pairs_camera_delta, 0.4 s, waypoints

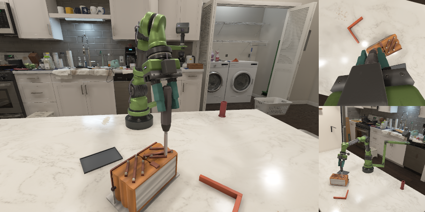R 24 -1 421, 17 99 3, -87 16 -47, 33. Camera 417, 0 -94 -33

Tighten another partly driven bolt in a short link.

position x=+0 y=+5 z=+2 rotation rx=+0.3 ry=-0.1 rz=+0.2 grip=-10
